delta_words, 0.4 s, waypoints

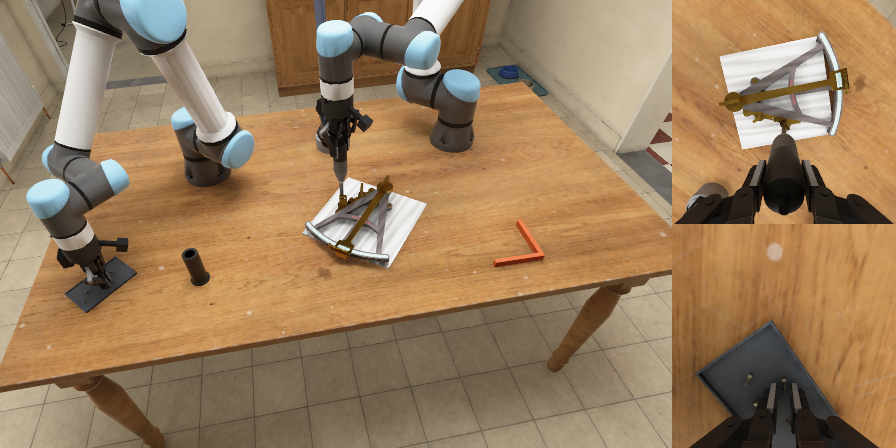R -616 836 630, -3 100 -1, 34 0 -94, 13. L -10 632 885, 2 100 0, -64 1 -77, 37. Camera 1625, -2 72 69, 100 3 0

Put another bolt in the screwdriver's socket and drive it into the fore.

R right 0 tipaway 0 close 6 L down 3 tipaway 0 close 10
